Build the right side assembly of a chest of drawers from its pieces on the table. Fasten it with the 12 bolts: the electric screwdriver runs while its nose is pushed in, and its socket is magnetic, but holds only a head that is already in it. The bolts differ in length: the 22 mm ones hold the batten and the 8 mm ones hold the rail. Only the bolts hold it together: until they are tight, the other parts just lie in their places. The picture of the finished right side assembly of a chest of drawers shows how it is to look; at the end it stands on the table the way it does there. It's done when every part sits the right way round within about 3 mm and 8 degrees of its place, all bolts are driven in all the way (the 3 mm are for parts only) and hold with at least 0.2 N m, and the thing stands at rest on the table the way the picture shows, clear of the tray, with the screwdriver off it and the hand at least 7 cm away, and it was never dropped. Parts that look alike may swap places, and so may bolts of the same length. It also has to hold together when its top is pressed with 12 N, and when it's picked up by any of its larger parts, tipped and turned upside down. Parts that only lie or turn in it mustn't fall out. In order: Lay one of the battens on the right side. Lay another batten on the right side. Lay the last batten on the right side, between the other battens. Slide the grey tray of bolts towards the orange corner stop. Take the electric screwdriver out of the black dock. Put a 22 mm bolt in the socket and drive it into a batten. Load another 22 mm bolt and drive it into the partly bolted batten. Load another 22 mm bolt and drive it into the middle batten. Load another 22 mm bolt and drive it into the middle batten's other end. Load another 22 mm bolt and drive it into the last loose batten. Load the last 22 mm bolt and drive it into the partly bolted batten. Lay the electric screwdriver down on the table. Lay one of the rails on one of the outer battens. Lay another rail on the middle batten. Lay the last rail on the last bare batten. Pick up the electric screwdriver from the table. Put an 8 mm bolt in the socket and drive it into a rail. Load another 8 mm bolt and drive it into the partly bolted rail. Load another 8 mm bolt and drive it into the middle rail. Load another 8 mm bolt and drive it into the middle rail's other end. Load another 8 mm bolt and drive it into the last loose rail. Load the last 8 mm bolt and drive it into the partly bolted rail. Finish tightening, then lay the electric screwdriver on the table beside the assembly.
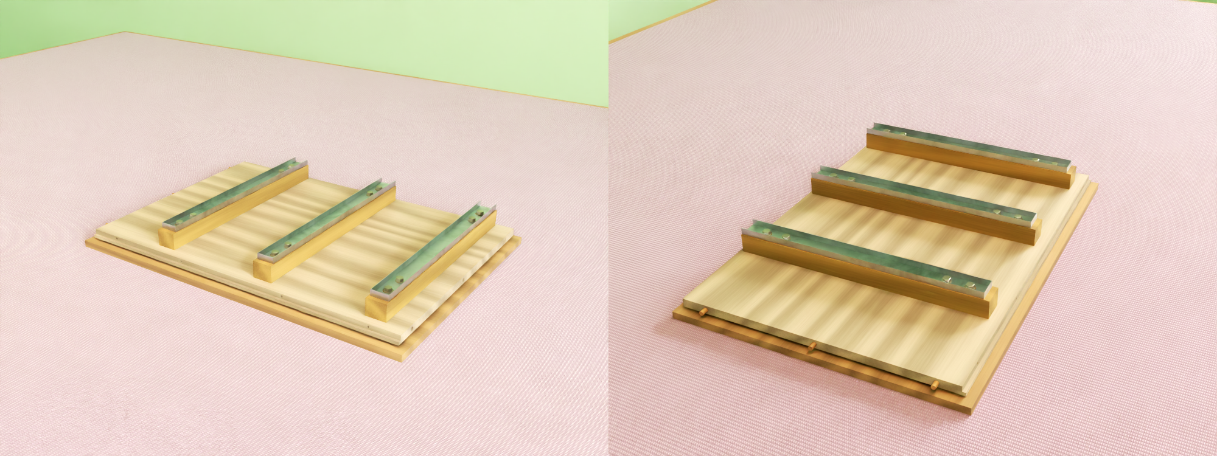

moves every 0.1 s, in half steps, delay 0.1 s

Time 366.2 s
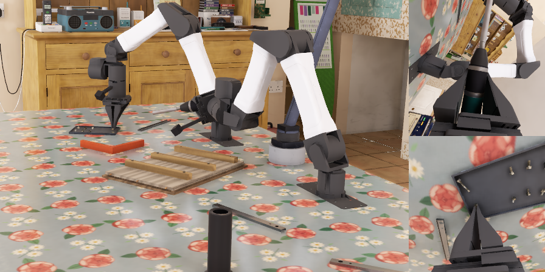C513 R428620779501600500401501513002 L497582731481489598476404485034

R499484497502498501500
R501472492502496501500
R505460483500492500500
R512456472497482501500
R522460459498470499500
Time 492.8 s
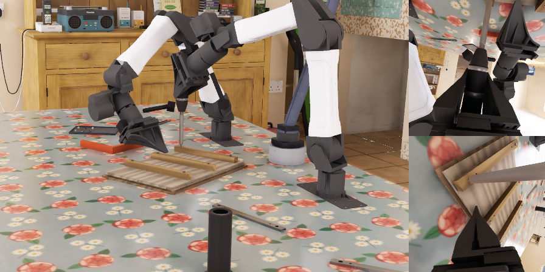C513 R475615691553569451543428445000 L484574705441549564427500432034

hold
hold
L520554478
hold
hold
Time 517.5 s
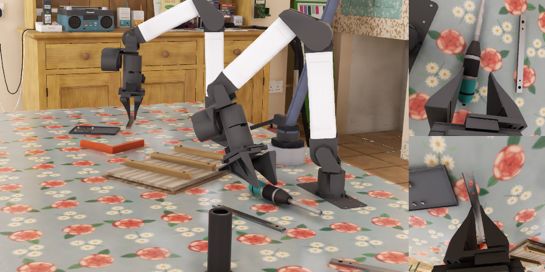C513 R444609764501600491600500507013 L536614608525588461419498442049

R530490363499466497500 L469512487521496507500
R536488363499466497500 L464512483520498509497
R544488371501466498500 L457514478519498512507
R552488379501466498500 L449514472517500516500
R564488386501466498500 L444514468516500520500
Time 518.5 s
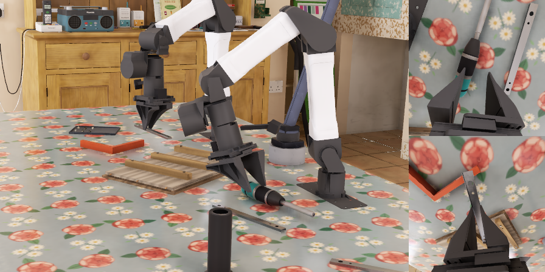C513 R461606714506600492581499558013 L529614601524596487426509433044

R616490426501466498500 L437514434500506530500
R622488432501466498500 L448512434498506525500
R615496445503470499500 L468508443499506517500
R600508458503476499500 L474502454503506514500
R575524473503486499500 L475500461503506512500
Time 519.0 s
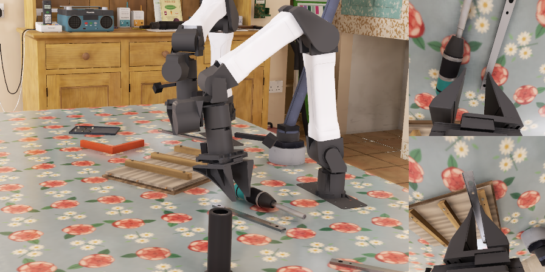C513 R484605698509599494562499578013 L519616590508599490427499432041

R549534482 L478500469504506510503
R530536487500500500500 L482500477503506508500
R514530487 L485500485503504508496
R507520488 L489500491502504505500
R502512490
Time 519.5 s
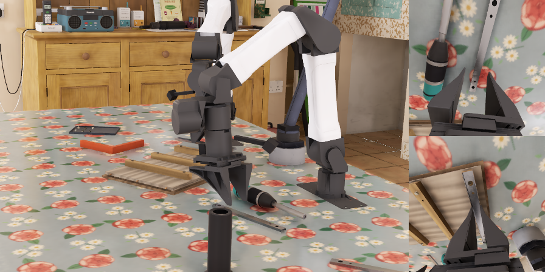C513 R494610695510599498556496583013 L517615584502600490426495432042

hold
hold
hold
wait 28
R499506497
R497510497
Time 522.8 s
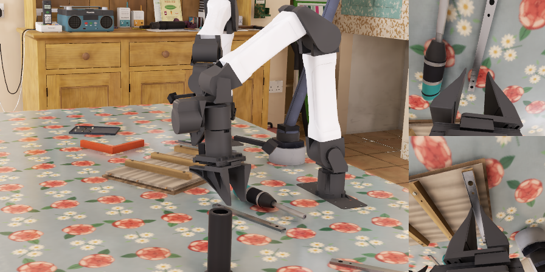C513 R495611694510599496556497583013 L516615583501600491426495433040

R497512497
hold
hold
hold
hold
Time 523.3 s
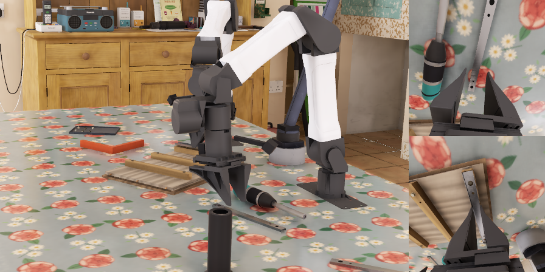C513 R494612693510599496557497582013 L516615583501600491426495433040

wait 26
R499502497
R499504497
R499506497
R497508497
R498508495
R499508497
R499508497
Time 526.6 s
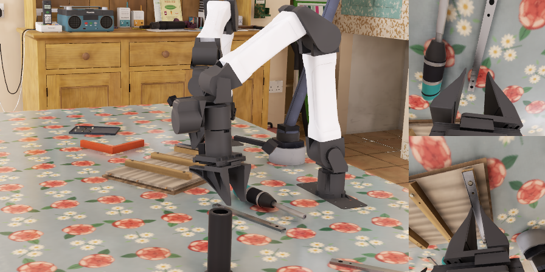C513 R494613693510599497557497582013 L516615583501600491426494433040

R500508500
hold
R500508500500498500500
R500506500500494500500
R502506501
R502506501500492500500
R501506498500496500500
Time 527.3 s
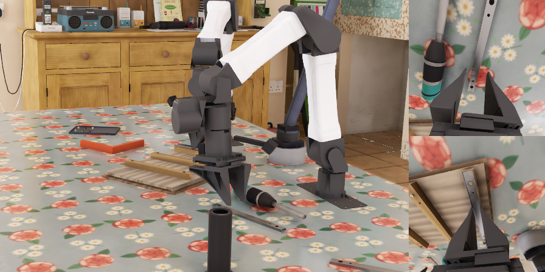C513 R494613693510599496556497583013 L516615583501600491426494433040

R499504497500500500500
R498504495500504500500
R498504495500508500500
R497504492500510500500
R497504492500512500500
R499504493498508499500
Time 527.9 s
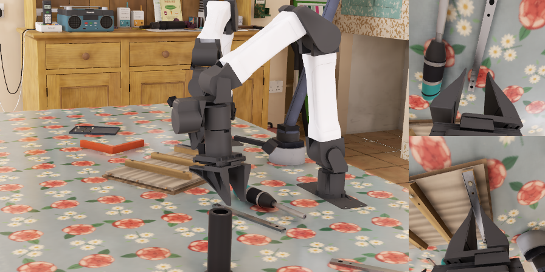C513 R494613693510599497557497582013 L516615583501600491426494433040

R498504495497504501500
R500504496497502501500
R500504496497500501500
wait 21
R498504495497500501514
R498504495497500501504
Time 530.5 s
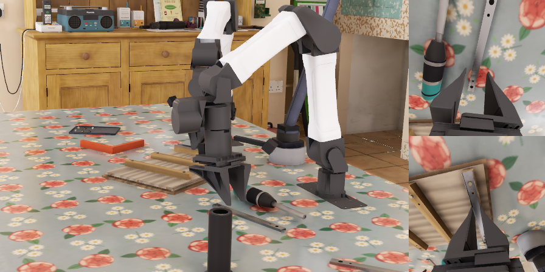C513 R494613693510599498557496582013 L516615583501600491426494433040

hold
hold
R499502497498500499500
R499498497
R499494497
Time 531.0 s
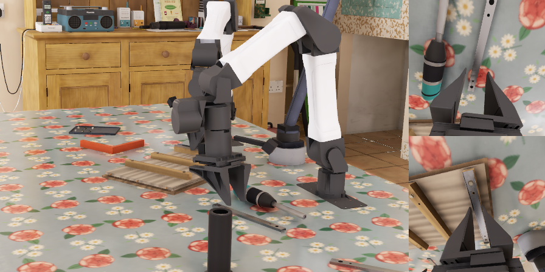C513 R494614693510599497557497582017 L516615583501600491426494433040

R501492498
R504492502
R507494503
R507496505
hold
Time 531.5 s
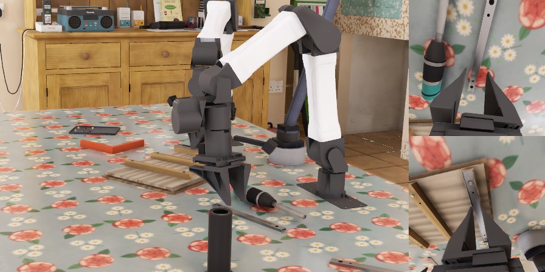C513 R494613693510599496557498582017 L516615583501600491426494433040

hold
R498500499
R493502495
R489502491
R490502487
R491502490
R493502491499498502506
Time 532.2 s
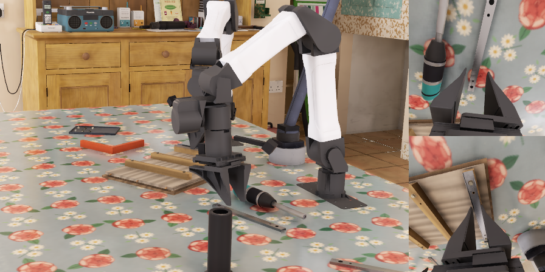C513 R494613693510599497557497582017 L516615583501600491426494433040

R497500492497498501500
R502498496497498501512
R504498500
hold
R502498501
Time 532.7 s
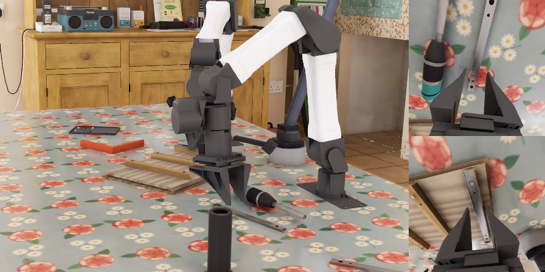C513 R494613693510599497557497582031 L516615583501600491426494433040

hold
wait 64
L497504503
L498510506502504501500
L498518506
L498524504
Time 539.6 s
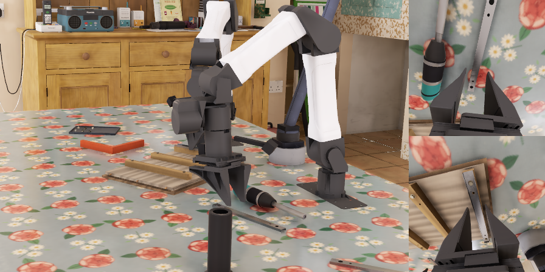C513 R494613693510599497557497582031 L516616584501600491426495433040

L496526500
L494524499
L492518499
L492512499
L492508499
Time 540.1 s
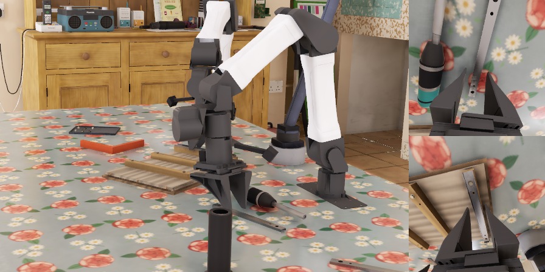C513 R494613693510599497557497582031 L517619584502600491426495433040

hold
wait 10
L497504503
L498508506
L497510507
L498512506
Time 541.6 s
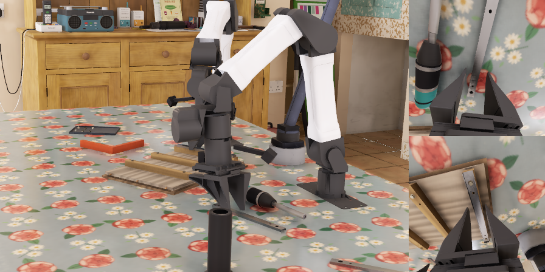C513 R494613693510599497557497582031 L516620584501600491426494433040

L496510505
L495508502
hold
hold
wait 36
L495508502502500501460
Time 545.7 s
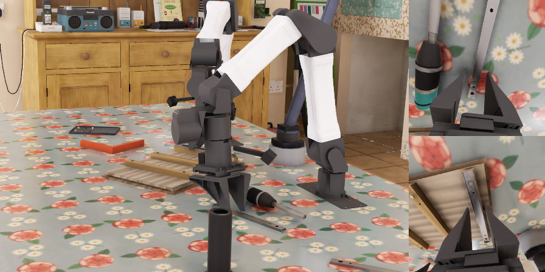C513 R494613693510599497557497582031 L516621584501600491425495434040

hold
hold
L493506501
R500496500 L493504501
R500488500 L493492497500500504500
R500476500498502499500 L493478497500498504500
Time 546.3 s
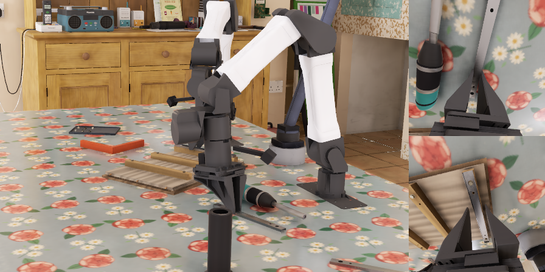C513 R494613693510599497557497582031 L516621584502600491425496434014

R499460497497504497500 L488458503501498507500
R499452493493506495500 L481440514503498512500
R502458481488510488500 L470436531507498518500
R503470467481514483500 L458440547512496527500
R504488450473516477500 L443444567520494535500
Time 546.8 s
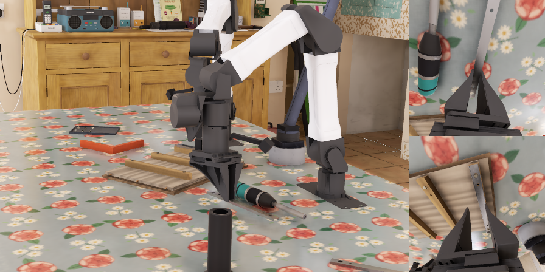C513 R493606690511599491559500581031 L512612585494599490425489434014

R507502433466518473500 L435446581524494541500
R507504418459520469500 L430444592529494545500
R506502409454518470500 L431440597532496546500
R503494406451518468500 L430434598536496548500
R499486404448516469500 L432432599539498547500
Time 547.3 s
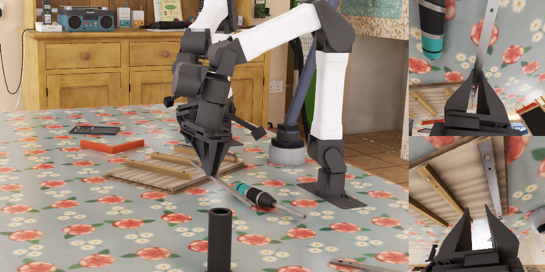C513 R492606681523593472568505573031 L501602599470595503429480432014

R493478404446514468500 L437432602540498545500
R489470404445512470500 L444432602542498544500
R485462407445508472500 L451430601543498542500
R486456411445508472500 L458430599545500543500
R482446419445510472500 L462428599546502541500
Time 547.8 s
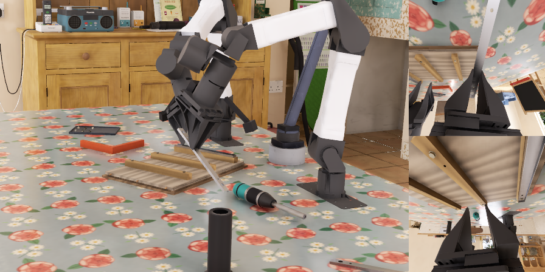C513 R489604668532577445576513564031 L492590616447582522434477428014

R479438428445512472500 L469424598548506540500
R476432438445514470500 L474418598549508538500
R476426449446514468500 L479412600549512538500
R477420458446512468500 L486408600548516536500
R477414468447510467500 L494404602549520534500
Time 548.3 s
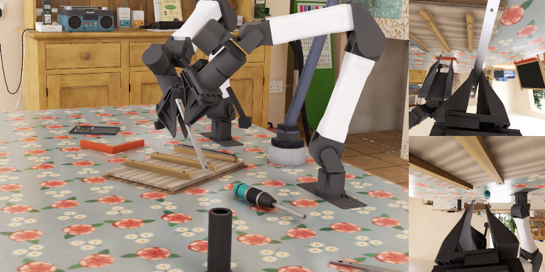C513 R484596659536554423584517551031 L489577633433561543435481426014

R478406480447506467500 L503404601547524533500
R483400493447502467504 L510406600548526531500
R492396508446496468500 L518410597546530530500
R503394523446488468500 L523416594544532530500
R526402541450480470500 L533418592541534531500
